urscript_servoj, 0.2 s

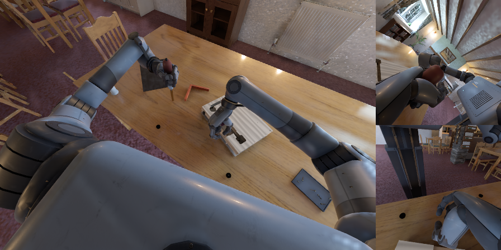R joints 49 33 -58 103 96 -100 -42, 373 -37 119, -27 -42 -86, -62 76 -18, 4, tips 18 32 107, 25 61 109, 6 44 75, -13 41 66. L joints 21 53 -11 89 149 -106 11, 407 213 308, -91 -42 1, -42 91 -1, 0, tips 38 -58 105, 24 -37 71, 6 -35 70, -12 -31 65. Torso joints 673. Base. Head 21 62. Camera 111 23 648, 43 17 -89, 36 -93 0
servoj([0.8547, 0.5722, -1.0099, 1.7904, 1.6803, -1.7536, -0.7319]) # right
rq_move(246) # right
set_thumb([0.018, 0.032, 0.107]) # right
set_index([0.025, 0.061, 0.109]) # right
set_middle([0.006, 0.044, 0.075]) # right
set_ring([-0.013, 0.041, 0.066]) # right
servoj([0.3701, 0.9210, -0.1911, 1.5478, 2.6083, -1.8417, 0.1974]) # left
rq_move(255) # left
set_thumb([0.038, -0.058, 0.105]) # left
set_index([0.024, -0.037, 0.071]) # left
set_middle([0.006, -0.035, 0.070]) # left
set_ring([-0.012, -0.031, 0.065]) # left
set_torso([0.673])
set_base([0.000, 0.000, 0.0000])
set_head([0.3657, 1.0858])

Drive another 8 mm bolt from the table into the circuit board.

servoj([0.9551, 0.5232, -1.0985, 1.7606, 1.7196, -1.7485, -0.9468]) # right
set_thumb([0.018, 0.033, 0.107]) # right
set_middle([0.006, 0.044, 0.074]) # right
servoj([0.3700, 0.9239, -0.1889, 1.5534, 2.6068, -1.8392, 0.1965]) # left
set_thumb([0.037, -0.062, 0.103]) # left
set_index([0.025, -0.044, 0.056]) # left
set_middle([0.007, -0.043, 0.057]) # left
set_ring([-0.012, -0.041, 0.055]) # left
set_base([0.000, 0.000, -0.0003])
